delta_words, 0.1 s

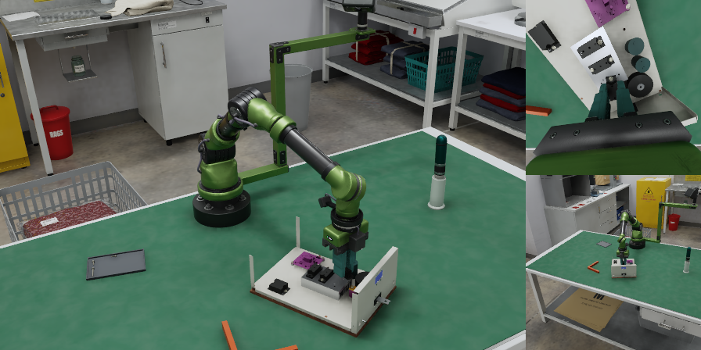R 150 820 1111, -2 100 7, 79 -2 61, 17. Camera 905, -2 46 89, 100 4 0

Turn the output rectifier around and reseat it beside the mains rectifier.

R left 1 away 1 ccw 9 close 3
